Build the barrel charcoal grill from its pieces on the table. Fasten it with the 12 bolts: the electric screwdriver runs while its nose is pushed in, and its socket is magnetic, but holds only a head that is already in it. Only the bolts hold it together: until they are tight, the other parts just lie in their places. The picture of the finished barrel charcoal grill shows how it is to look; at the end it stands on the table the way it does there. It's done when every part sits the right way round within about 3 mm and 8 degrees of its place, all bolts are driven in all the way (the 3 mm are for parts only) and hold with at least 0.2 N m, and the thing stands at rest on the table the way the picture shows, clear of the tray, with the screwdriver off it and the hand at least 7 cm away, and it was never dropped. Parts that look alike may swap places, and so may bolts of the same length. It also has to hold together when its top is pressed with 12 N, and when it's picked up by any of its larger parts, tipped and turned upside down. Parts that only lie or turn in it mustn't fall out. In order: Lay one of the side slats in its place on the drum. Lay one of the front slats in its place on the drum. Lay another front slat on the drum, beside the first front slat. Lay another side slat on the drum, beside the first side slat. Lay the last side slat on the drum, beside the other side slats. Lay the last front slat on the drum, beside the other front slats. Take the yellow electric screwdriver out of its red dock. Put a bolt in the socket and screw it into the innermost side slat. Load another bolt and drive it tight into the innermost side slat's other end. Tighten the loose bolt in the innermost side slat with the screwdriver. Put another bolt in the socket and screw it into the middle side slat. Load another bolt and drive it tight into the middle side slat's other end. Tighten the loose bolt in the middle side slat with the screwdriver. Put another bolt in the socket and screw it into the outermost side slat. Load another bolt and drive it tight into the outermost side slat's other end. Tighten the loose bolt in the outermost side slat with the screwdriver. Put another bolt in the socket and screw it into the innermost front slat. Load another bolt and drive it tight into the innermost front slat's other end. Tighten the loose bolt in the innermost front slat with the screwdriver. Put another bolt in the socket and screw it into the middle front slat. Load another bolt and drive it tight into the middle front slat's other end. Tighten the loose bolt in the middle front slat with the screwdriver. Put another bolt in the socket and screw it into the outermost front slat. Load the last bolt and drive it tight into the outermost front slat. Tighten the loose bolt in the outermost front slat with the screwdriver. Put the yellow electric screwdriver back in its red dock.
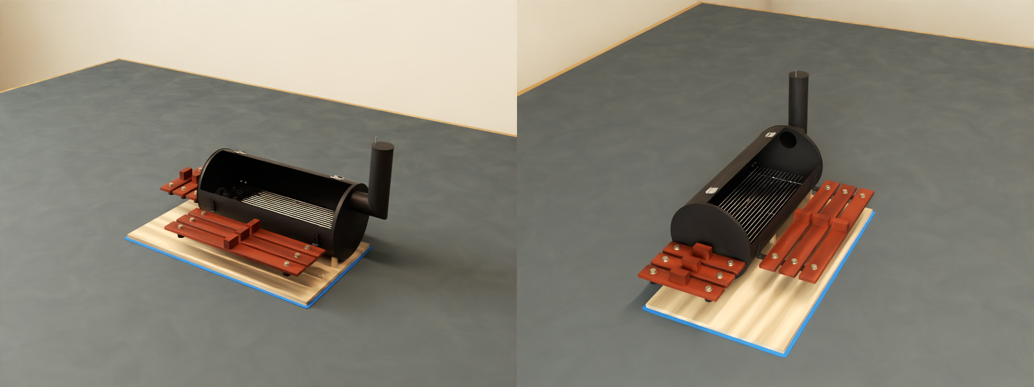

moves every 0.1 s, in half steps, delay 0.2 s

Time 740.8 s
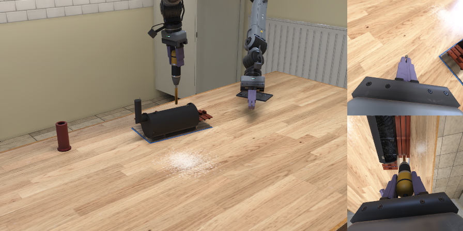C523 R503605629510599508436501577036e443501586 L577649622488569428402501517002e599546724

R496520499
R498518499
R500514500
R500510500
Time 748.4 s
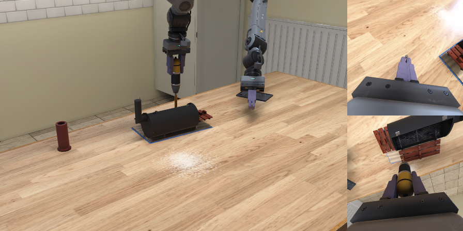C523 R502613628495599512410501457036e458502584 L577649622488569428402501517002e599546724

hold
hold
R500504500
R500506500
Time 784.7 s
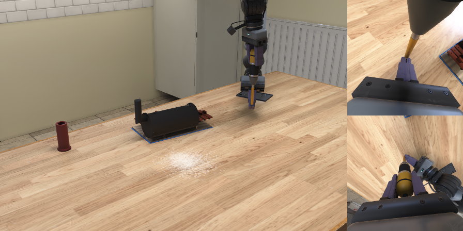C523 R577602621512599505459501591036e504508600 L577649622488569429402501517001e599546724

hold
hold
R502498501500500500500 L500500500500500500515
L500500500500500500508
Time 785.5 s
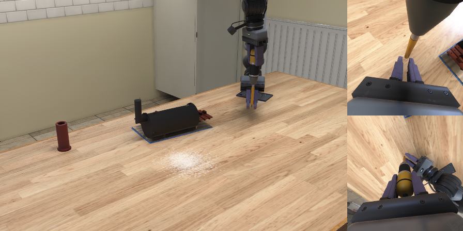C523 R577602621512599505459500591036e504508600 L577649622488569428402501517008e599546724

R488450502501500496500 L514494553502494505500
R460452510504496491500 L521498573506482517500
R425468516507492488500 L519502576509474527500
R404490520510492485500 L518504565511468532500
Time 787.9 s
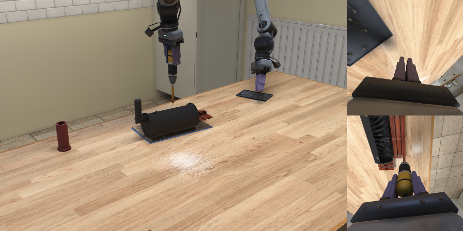C523 R500605634510599508436501577036e438507589 L596648676487585448539457419009e603541772

L514498540513456527500
L514498542513454527500
L516500543514454525500
L517504545514454525500
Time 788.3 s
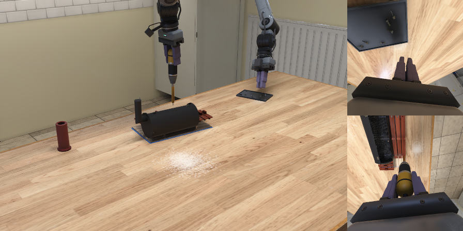C523 R500605634510599508436501577036e438507589 L599648686486587453576479438009e602540777

L518510548513456522500
L518528548512462520500
L514542540509472514500
L507540520503486508500
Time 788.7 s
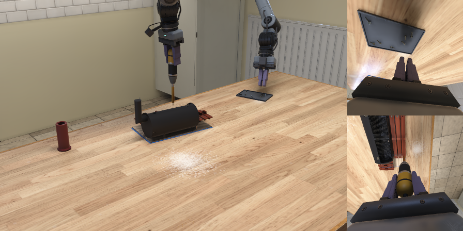C523 R500605634510599508436501577036e438507589 L603651696486589457592496461009e600539782

L502532505501496503500
L501520498
L499510497
hold
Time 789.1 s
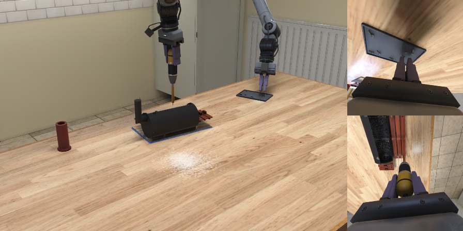C523 R500605634510599508436501577036e438507589 L604658698485589457594500467009e598542779

hold
L500500500
hold
hold
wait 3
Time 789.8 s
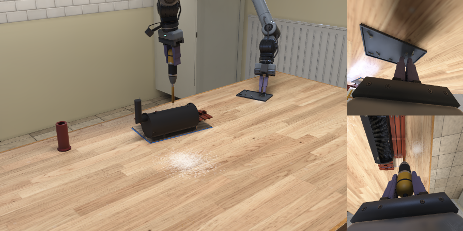C523 R500605634510599508436501577036e438507589 L604658698485589457594500467009e598542779

hold
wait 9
R501500498
R501508498
R500514500
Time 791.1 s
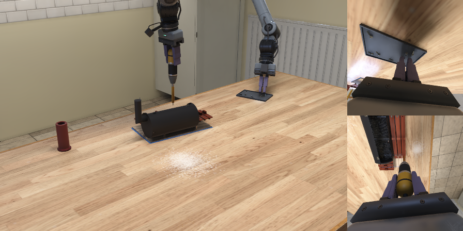C523 R500605634510599508436501577036e438507589 L604658698485589457594500467009e598542779

R497514501
R498512499
R501510498e504500500
R501506498
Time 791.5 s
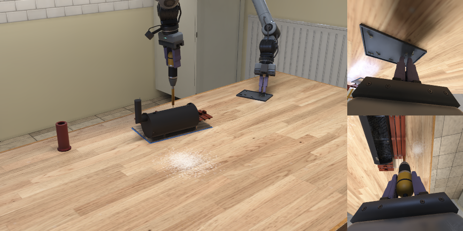C523 R500608634510599508436501577036e438509590 L604658698485589457594500467009e598542779

R500504500
R499504502
R500502500
R501502498
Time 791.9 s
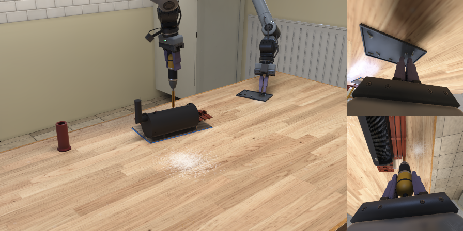C523 R500610634510599508436501577036e438509590 L604659698485589457594500467009e598542778

R499502497
hold
hold
hold
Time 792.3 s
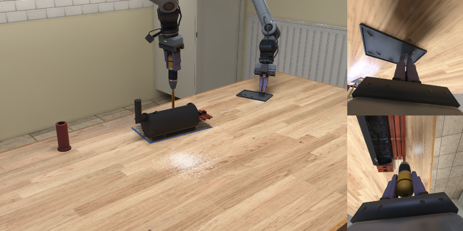C523 R500611634510599508436500577036e438509590 L604658698485589457594500467009e598542778

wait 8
R500498500
R500494500
hold
R501494498
R501496498
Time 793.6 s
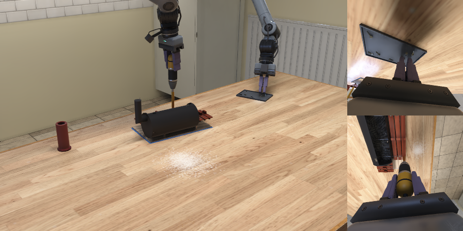C523 R500610634510599508436501577036e438509590 L604659698485589457594500467009e598542778

R500498500
R500502500
R500502500
R500502500
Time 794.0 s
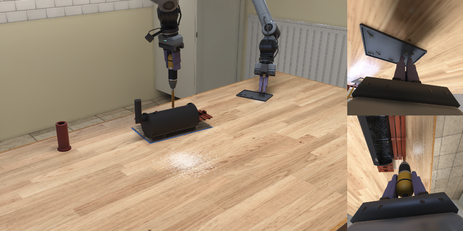C523 R500610634510599508436501577036e438509590 L604658698485589457594500467009e598542778

R500502500
hold
hold
hold
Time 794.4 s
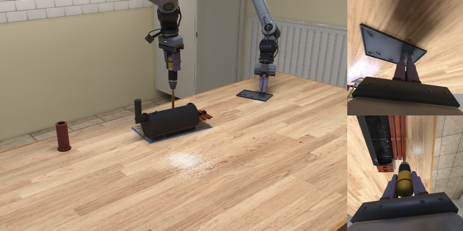C523 R500611634510599508436501577036e438509590 L604658698485589457594500467009e598542778

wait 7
R500500500
R498502499
R498502499
hold
R500500500
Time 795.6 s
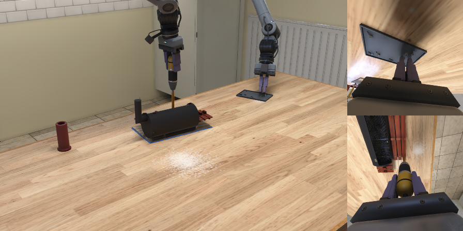C523 R500612634510599508436501577036e438510590 L604658698485589457594500467009e598542778

hold
R500500500
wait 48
L500502500
R501500503 L501506498
L500510496
